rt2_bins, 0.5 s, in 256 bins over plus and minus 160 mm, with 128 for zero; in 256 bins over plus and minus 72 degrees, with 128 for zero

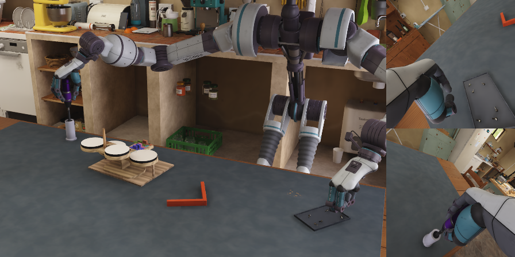R 581 -831 959, 1 -3 -100, 72 -70 3, 25, tips 22 35 153, 33 79 154, 9 81 154. L 781 361 830, 0 0 -100, -91 42 0, 0, tips 24 -44 134, 27 -72 136, 9 -54 93. Base. Camera 2017 472 1547, -84 -41 -37, -44 90 0

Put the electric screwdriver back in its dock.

0 127 128 92 128 128 128 234 128 128 128 128 128 128 128 128 128 128 128 128 128 128 128 255 128 128 128 128 128 128 128 128 128 128 128 128
